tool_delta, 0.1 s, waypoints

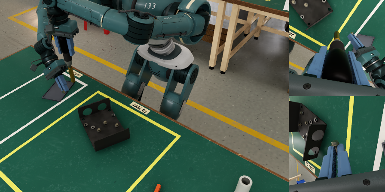R -357 780 951, 44 68 -59, -72 65 23, 5. L -298 558 907, 0 100 0, -95 0 32, 36. Base. Camera 867, -1 65 76, 100 1 0

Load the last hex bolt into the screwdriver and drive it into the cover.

R503475506532521443495 L494516496500500500464 B500500500
